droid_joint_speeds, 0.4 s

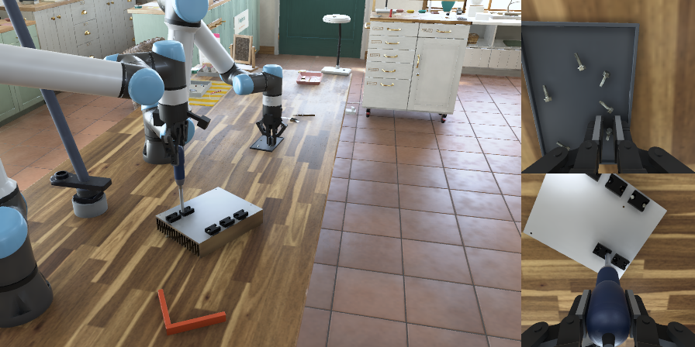R joints 39 -4 109 105 90 39, 321 -33 241, 0 -1 -100, 0 -100 1, 34. L joints -45 10 132 140 88 -142, 451 609 29, 0 -4 -100, 99 -14 1, 10. Camera 802 -1122 781, -20 87 -46, 97 22 0

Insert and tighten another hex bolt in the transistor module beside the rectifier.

[0.00, 0.00, 0.02, 0.02, 0.00, 0.00, 0.72, 0.00, 0.00, 0.00, 0.00, 0.00, 0.00, 0.91]
